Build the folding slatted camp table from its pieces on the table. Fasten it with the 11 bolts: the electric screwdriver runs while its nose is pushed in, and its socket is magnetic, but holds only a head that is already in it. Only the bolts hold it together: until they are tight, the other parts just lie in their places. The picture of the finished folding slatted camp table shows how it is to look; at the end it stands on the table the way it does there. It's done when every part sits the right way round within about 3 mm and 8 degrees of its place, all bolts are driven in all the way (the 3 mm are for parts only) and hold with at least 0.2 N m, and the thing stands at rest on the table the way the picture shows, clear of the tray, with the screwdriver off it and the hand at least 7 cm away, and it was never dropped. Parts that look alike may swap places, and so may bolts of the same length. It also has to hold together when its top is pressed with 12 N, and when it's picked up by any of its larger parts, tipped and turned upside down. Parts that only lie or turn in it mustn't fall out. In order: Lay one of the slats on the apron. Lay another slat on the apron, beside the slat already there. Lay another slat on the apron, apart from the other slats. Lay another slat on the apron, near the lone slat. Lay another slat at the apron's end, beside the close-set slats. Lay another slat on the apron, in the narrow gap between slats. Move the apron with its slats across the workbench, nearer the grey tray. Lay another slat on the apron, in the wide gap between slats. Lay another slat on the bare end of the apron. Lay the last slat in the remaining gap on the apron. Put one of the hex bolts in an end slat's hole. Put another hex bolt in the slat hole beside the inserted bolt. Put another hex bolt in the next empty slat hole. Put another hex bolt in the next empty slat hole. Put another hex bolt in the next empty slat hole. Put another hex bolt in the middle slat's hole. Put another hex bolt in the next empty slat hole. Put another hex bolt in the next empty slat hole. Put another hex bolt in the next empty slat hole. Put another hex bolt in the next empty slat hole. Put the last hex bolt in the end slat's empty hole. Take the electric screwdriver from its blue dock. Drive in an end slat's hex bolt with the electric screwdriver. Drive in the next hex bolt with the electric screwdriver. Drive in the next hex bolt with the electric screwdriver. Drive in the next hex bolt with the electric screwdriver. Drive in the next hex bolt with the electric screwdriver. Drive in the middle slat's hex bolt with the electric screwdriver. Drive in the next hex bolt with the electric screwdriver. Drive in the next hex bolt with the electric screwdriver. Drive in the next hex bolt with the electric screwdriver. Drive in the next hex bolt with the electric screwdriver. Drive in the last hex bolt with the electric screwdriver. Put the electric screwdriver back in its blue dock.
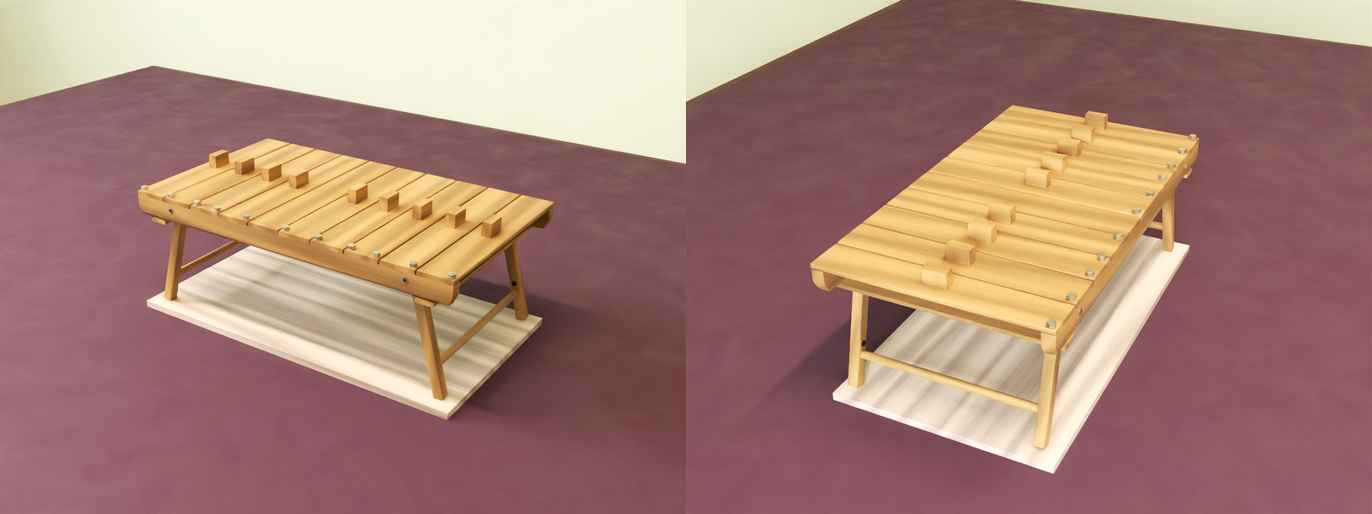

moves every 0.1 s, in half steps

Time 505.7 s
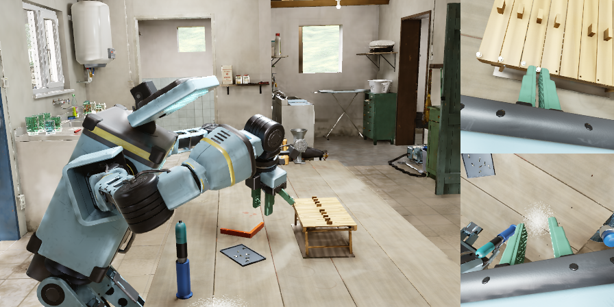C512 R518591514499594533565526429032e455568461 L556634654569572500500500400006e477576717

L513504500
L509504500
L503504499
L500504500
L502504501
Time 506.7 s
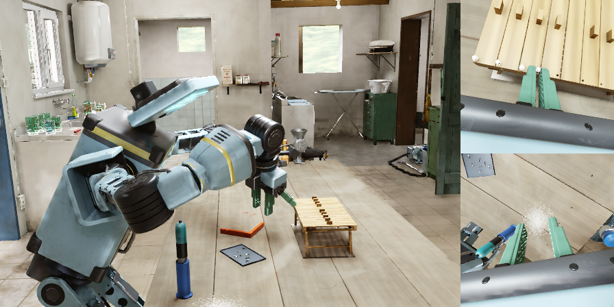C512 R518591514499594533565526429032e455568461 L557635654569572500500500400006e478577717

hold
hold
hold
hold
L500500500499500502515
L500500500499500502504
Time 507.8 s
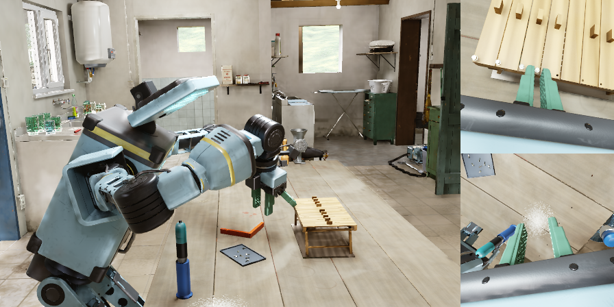C512 R518591514499594533565526429032e455568461 L557635654569572500500500400010e478577717

hold
hold
hold
hold
hold
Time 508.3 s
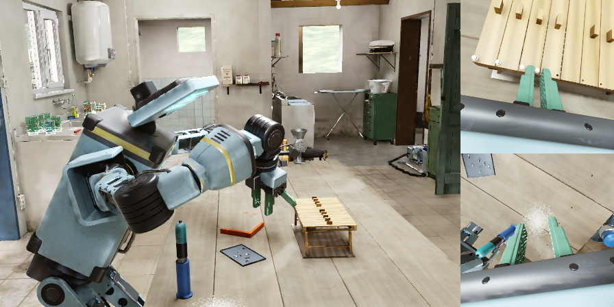C512 R518591514499594533565526429032e455568461 L557635654569572500500500400010e478577717

hold
hold
hold
hold
hold
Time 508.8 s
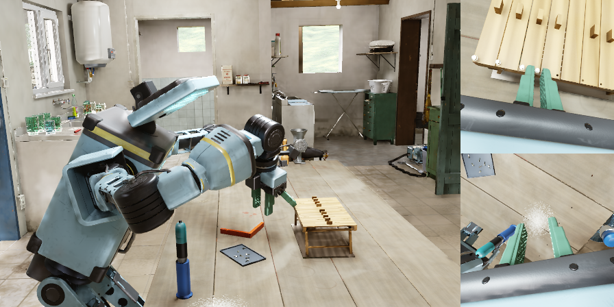C512 R518591514499594533565526429032e455568461 L557635654569572500500500400010e478577717

hold
hold
hold
hold
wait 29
L500496500e501492498
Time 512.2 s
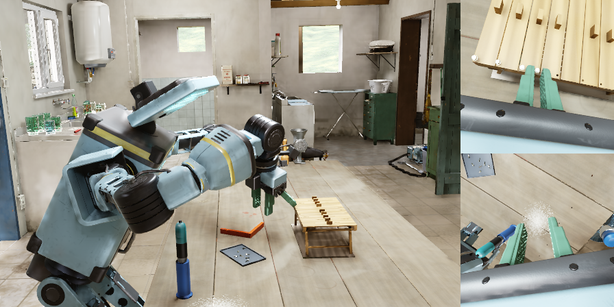C512 R518591514499594533565526429032e455568461 L557635654569573500500500400010e478577717

L500486500
L500468500
L498446499
L489440486494496508500
L467466458483492525500e512468484
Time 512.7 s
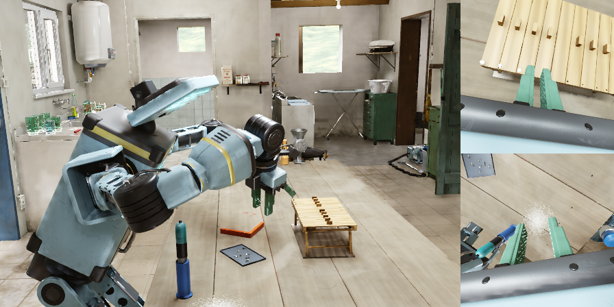C512 R518591514499594533565526429032e455568461 L555624652565576498502496400010e477572717

L451492432474488541500
L444502422472486549500
L441504420474484550500
L436506420474482550500
L435504422475482552500
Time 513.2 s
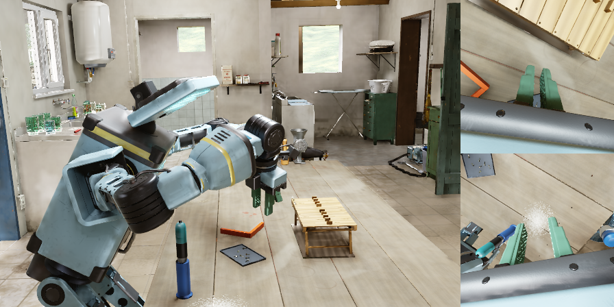C512 R518591514499594533565526429032e455568461 L538625631527595483524477406010e485570707

L436502425477482553500e526504459
L437508423479482552500
L441518420482482551500
L442538423486484553500
L447550430487486549500
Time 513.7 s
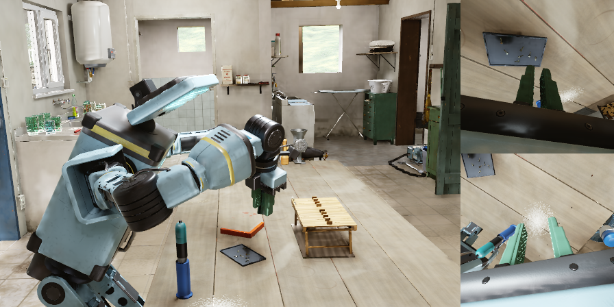C512 R518591514499594533565526429032e455567461 L521630609482593468550481416010e492575695

L452564439490486544500
L458572444493488539500
L463572449494490535500
L465564457495490533500
L472550466496492527500
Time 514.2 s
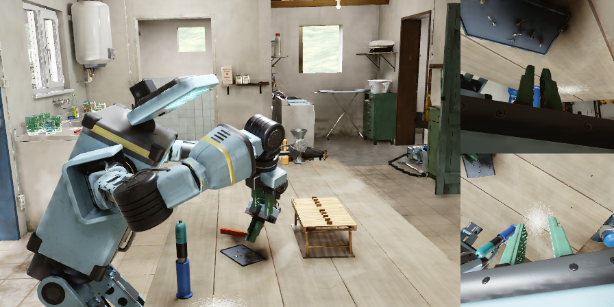C512 R518591514499594533565526429032e455567461 L510649595455580460563497422010e495592683

L480534477497496516500
L488520488498498508500
L495508496
hold
hold
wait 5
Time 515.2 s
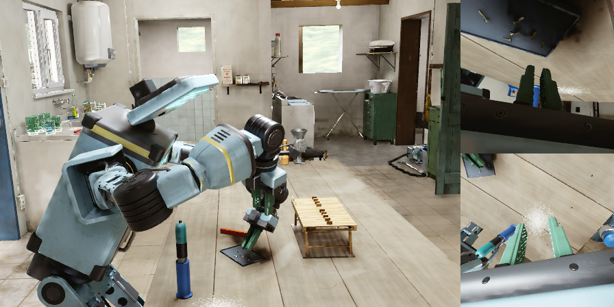C512 R518591514499594533565526429032e455567461 L508652593451577459564500423010e495597680

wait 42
L500504500
L500512500500498500500
L502524501499496502500
L502532501499496502500
L502534501500496500500
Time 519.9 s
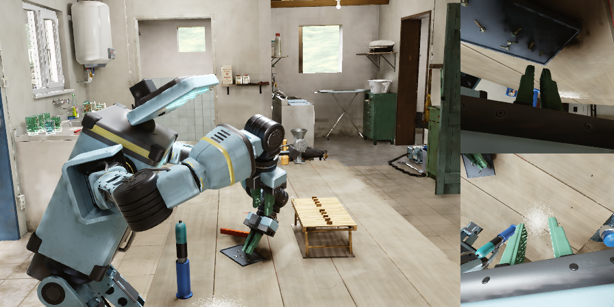C512 R518591514499594533565526429032e455567461 L508657593451576457566500425010e494599680

L500528500
L500518500
L502514501
L502512501
hold
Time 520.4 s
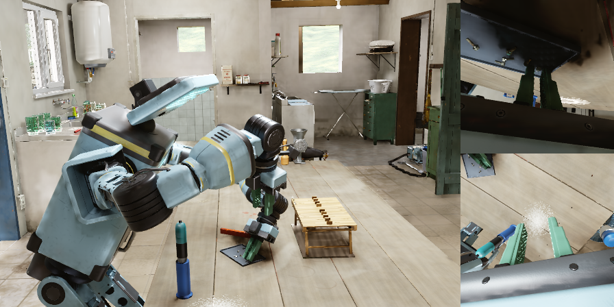C512 R518591514499594533565526429032e455567461 L508662593452576457567500426010e493602679

L498502499
L498502499500500500490
hold
hold
hold
L500502500
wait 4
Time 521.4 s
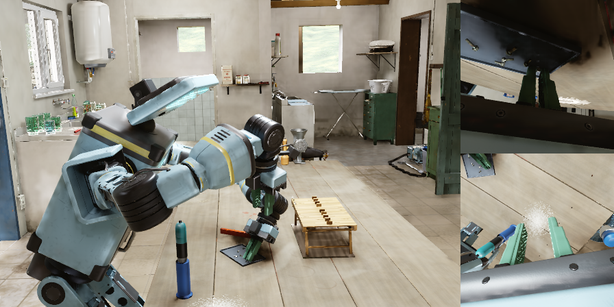C512 R518591514499594533565526429032e455567461 L508662593452576457567500426006e493602679

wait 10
L500494500
L500480500501500498500
L506458505501502494500
L515436516502504487500
L525424530502508477500
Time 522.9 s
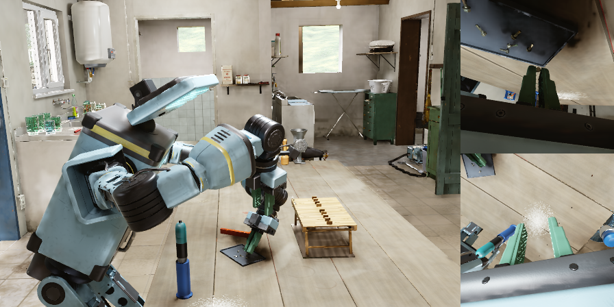C512 R518591514499594533565526429032e455567461 L509656594454578458566498425006e494597682

L536424544505510467500
L545422553507512461500e498424541
L545422553509514458500
L547426558511518454500
L553432565515520451500
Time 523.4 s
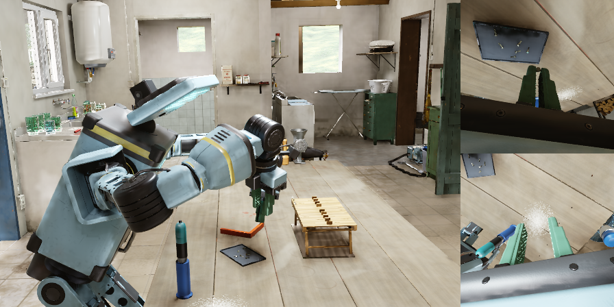C512 R518591514499594533565526429032e455567461 L522633609484593468551480416006e493577693

L559448571518520449500
L564470575519522447500
L563486577521522448500
L563492577525522448500
L561494576528520447500
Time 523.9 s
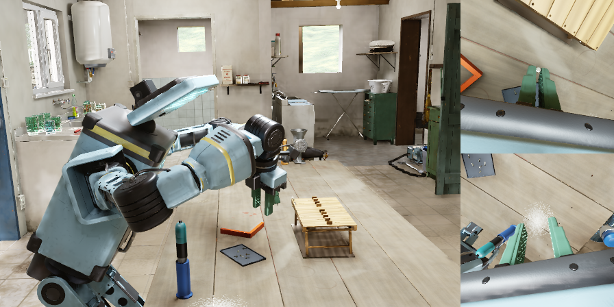C512 R518591514499594533565526429032e455567461 L539624629527595485521479404006e486569704

L562496574530520448500e475488534
L556502567528518456500
L545512553524514465500
L531524537517508475500
L518532522511504486500
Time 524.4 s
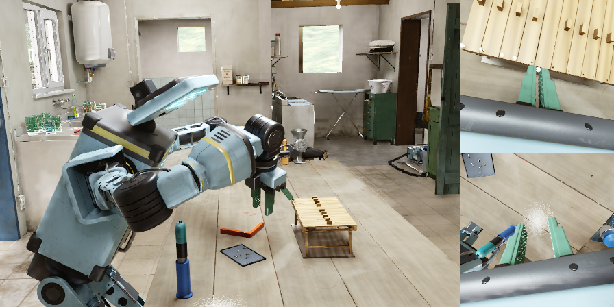C512 R518591514499594533565526429032e455567461 L553627645560580498501497400006e481569712

L508532511505502494500
L501530503
L498520499
L498510499
hold
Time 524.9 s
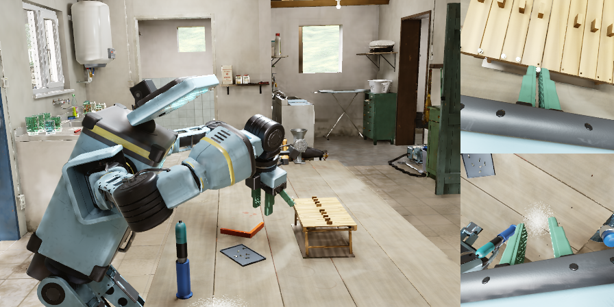C512 R518591514499594533565526429032e455567461 L554633647562578500500500400006e482573712

hold
hold
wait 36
L506500501
L513502502
L513504500
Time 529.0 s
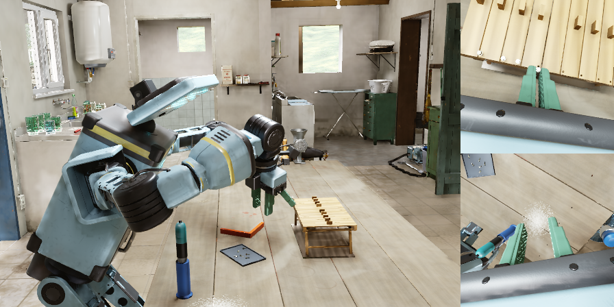C512 R518591514499594533565526429032e455567461 L555633647562578500500500400006e482573711

L514504498e506496492
L510504498
L503504499
L500506500
L500504500
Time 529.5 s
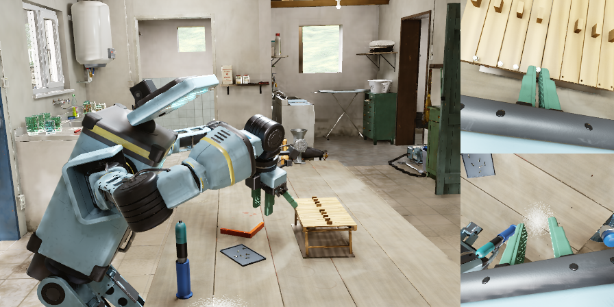C512 R518591514499594533565526429032e455567461 L557634647562578500500500400006e483573710

L500504500
L498504499
hold
L500506500
hold
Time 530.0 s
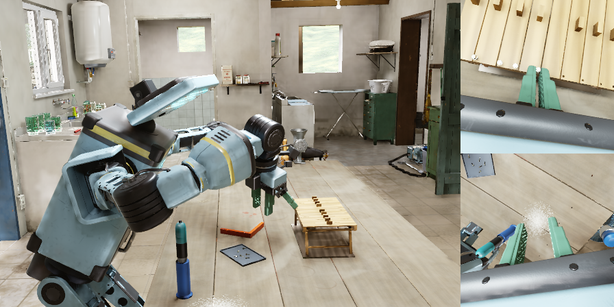C512 R518591514499594533565526429032e455567461 L557635646562578500500500400006e483574710

L500500500
hold
hold
hold
L500500500500500500514
L500500500500500500504
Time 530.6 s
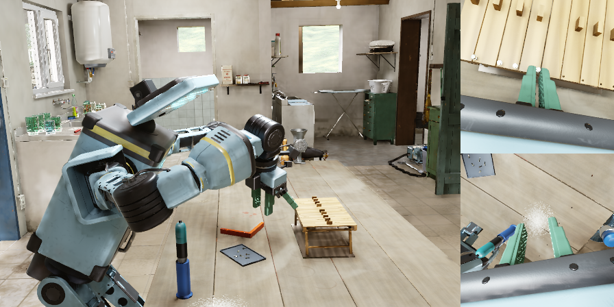C512 R518591514499594533565526429032e455567461 L557635646562578500500500400013e483574710

hold
hold
hold
hold
hold
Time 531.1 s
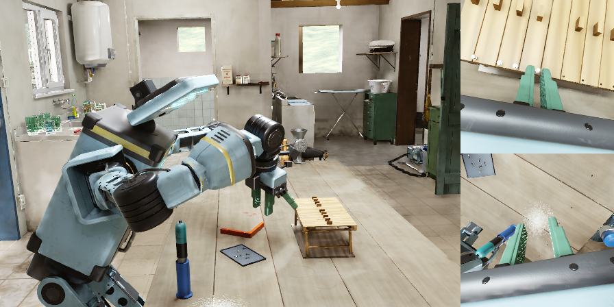C512 R518591514499594533565526429032e455567461 L557635646562578500500500400010e483574710

hold
hold
hold
hold
hold
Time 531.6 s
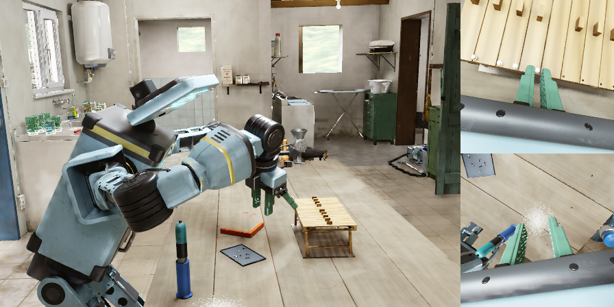C512 R518591514499594533565526429032e455567461 L557635646562578500500500400010e483574710

hold
hold
hold
hold
hold
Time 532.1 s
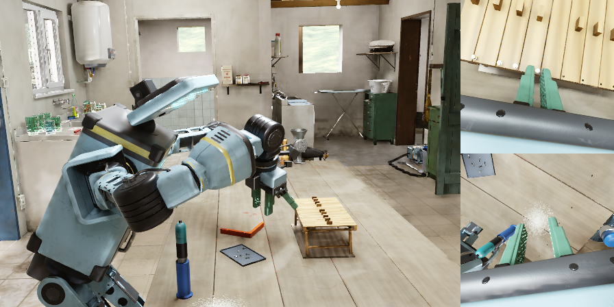C512 R518591514499594533565526429032e455567461 L557635646562578500500500400010e483574710

hold
hold
hold
hold
hold
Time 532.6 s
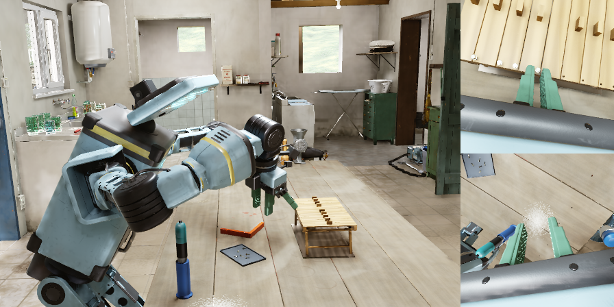C512 R518591514499594533565526429032e455567461 L557635646562578500500500400010e483574710

hold
hold
hold
hold
hold
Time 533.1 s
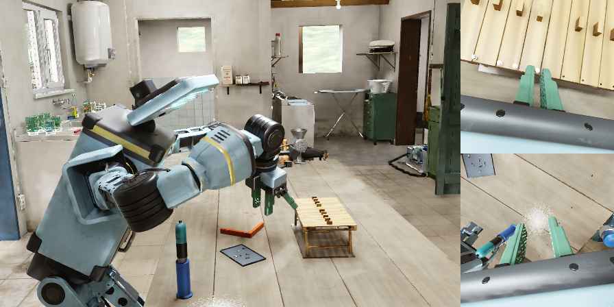C512 R518591514499594533565526429032e455567461 L557635646562578500500500400010e483574710

hold
hold
hold
hold
hold
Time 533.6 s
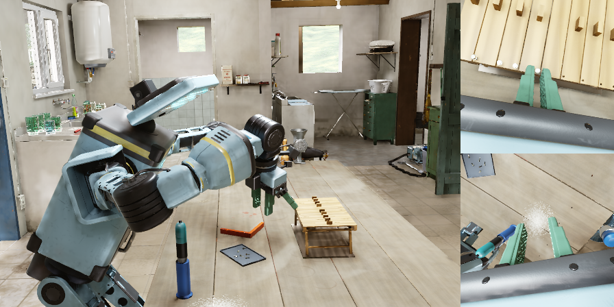C512 R518591514499594533565526429032e455567461 L557635646562578500500500400010e483574710

hold
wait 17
L500490500
L500478500
L498456499
L495438496504504500500
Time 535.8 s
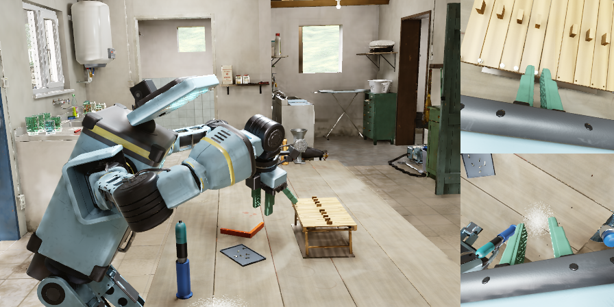C512 R518591514499594533565526429032e455567461 L557628646562578500500500400010e483571710

L486450489517516502500e501462494
L471480482533530505500
L463496480540538508500
L461500479542540509500
L462500477542542509500
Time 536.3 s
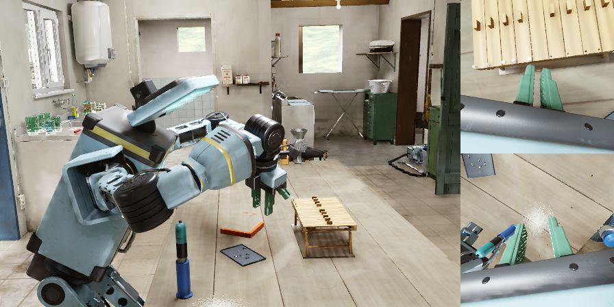C512 R518591514499594533565526429032e455568461 L548623641559580507468531411010e484563706

L462500477541542511500e512468470
L460500476540540513500
L459500478540540513500
L459504478540542513500
L459502478538542514500
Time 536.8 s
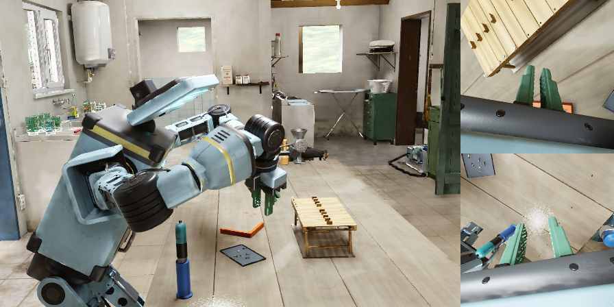C512 R518591514499594533565526429032e455567461 L537624635555582516434554448010e487555698

L459504478537542516500e510472460
L459510478539542516500
L460520476538542518500
L460528476538542518500
L460536476537542520500
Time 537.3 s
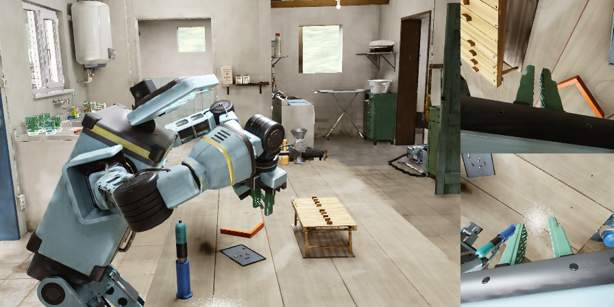C512 R518591514499594533565526429032e455567461 L526628629550583525414552500010e491550686

L460544476534542521500
L459550478534542521500
L459552480536542522500e517510437
L459554480535542524500
L461554479533542525500
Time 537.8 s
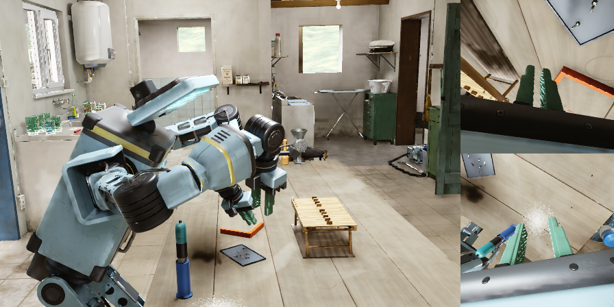C512 R518591514499594533565526429032e455567461 L515643623545583534417525549010e496554670

L462550482529538523500
L464546483527536522500
L474534485521528517500
L485520490513516511500
L495508496506508505500
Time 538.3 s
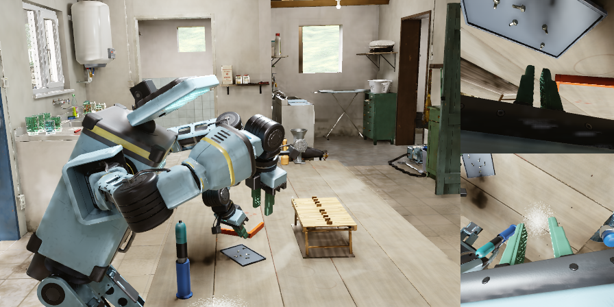C512 R518591514499594533565526429032e455567461 L508652619542582540430500572010e498560658

L498504499
hold
hold
hold
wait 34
L502508501
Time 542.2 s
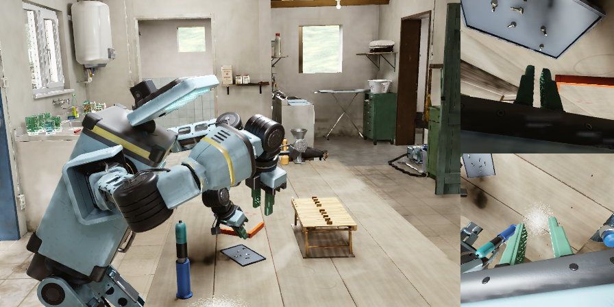C512 R518591514499594533565526429032e455567461 L508652619542582540431500572010e498560657

L502520501
L500530500500502500500
L500534500
L500530500
L500522500
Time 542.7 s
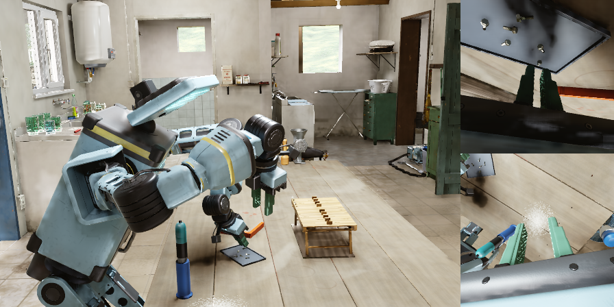C512 R518591514499594533565526429032e455567461 L508660620542582540431500573010e499565656

L500514500
L500512500
hold
hold
L500500500500502500490
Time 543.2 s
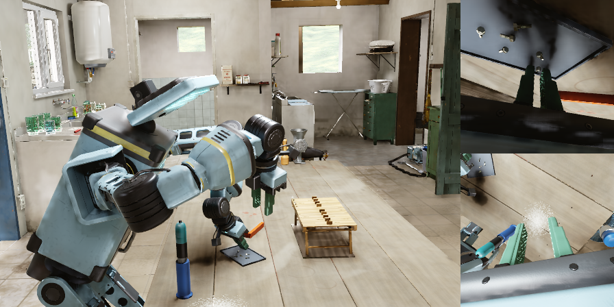C512 R518591514499594533565526429032e455567461 L508662620542582540432500573010e499567655

hold
L502500501500500500500
hold
L500500500
hold
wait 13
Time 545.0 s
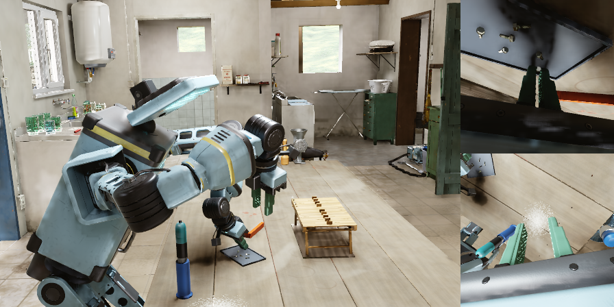C512 R518591514499594533565526429032e455567461 L508662620542582539432500573006e499567655

L500492500
L502480501
L506460501495494496500e496466513
L512444503489486490500
L522442509481474484500
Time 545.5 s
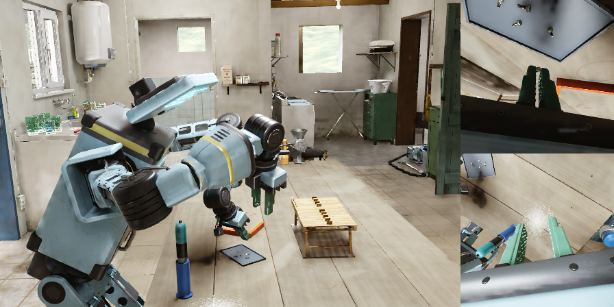C512 R518591514499594533565526429032e455566461 L510652620544582538427508568006e498561658

L531450513473464478500
L537450516467460475500
L535450515466458475500
L536448513464458474500
L535450515466458475500e485478550
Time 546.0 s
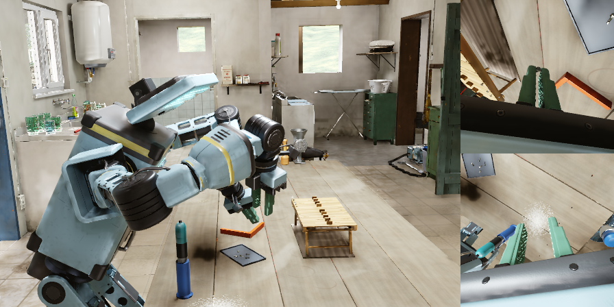C512 R518591514499594533565526429032e455566461 L519640624549582530414540532006e496555673

L537450516465460476500
L536450513464460478500
L536452513463458480500
L536464513463460480500
L538470514461460479500
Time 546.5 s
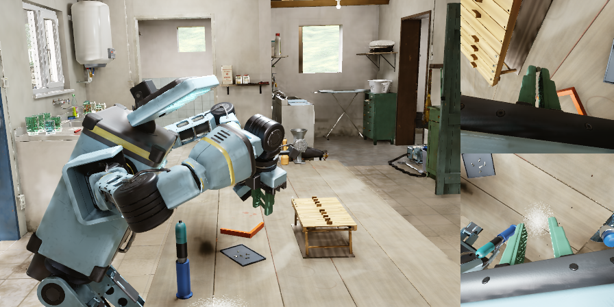C512 R518591514499594533565526429032e455568461 L530626628556580520424560475006e491553686

L538476514460460481500
L535484515459460483500e490514535
L535492515459460484500
L538496514459462484500
L539502512459462484500
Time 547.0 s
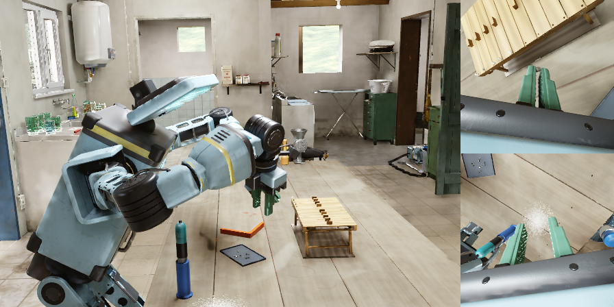C512 R518591514499594533565526429032e455567461 L540623632562578512452549428006e489558696

L539500512458462486500
L538500514457462488500e491526527
L537500516457462488500
L536502513457462488500
L531512510460468490500
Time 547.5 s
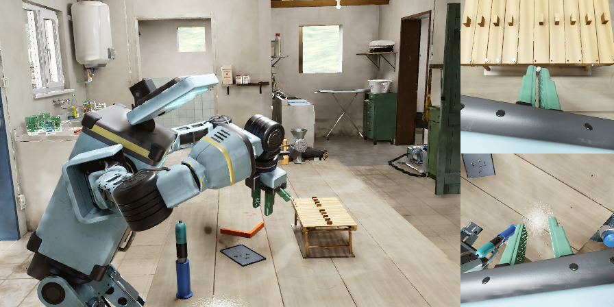C512 R518591514499594533565526429032e455567461 L550624635567574504487516402006e487566703

L524522509466474492500
L517530506476482495500
L512534503486490498500e501522503
L506532501494496499500
L502526501498498499500
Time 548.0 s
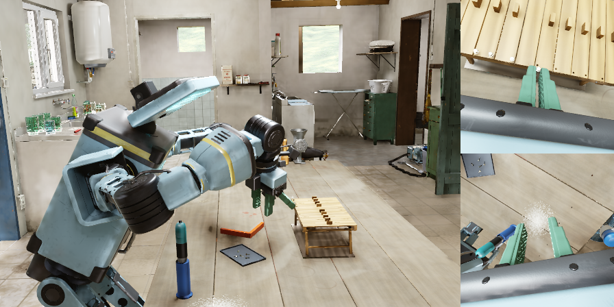C512 R518591514499594533565526429032e455568461 L554632636569572500500500400006e486574705

L500514500
hold
L500502500
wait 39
L502502501
L509502500
